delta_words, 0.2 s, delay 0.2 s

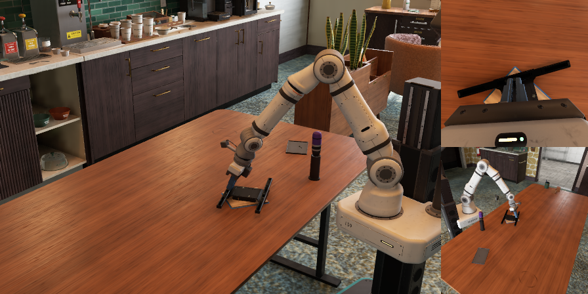R 37 882 1725, -32 92 21, 44 -5 89, 6. Base. Camera 930, 0 39 92, 100 0 0

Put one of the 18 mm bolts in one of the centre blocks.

R left 1 down 4 close 6 B500500500
